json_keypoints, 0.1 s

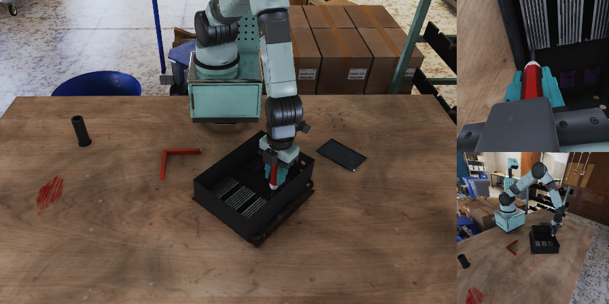R 470 137 159, 1 0 -100, -68 -73 0, 27. Camera 1176 1 897, -74 1 -67, 1 100 0
{"arm": {"points": [469.3, 136.9, 279.1, 485.9, 154.1, 159.2, 454.0, 119.6, 159.0]}}

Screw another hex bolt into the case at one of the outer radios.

{"arm": {"points": [469.0, 137.2, 275.1, 476.8, 144.2, 155.1, 463.0, 129.6, 155.1]}}
